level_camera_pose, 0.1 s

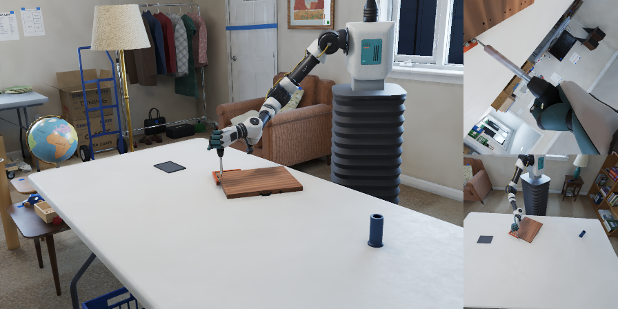R -131 509 1848, -99 8 14, -13 10 -99, 0, tips 35 63 103, 20 37 69, 6 36 68, -9 33 64, -22 31 60. Base. Camera 692, -1 29 96, 100 4 0
R467627712401508514487510401000t500500500i500500500m500500500r500500500l500500500 B500500500

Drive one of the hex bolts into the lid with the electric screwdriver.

R469628708401509514487510401000t500502500i501510488m500509489r498510487l500510487
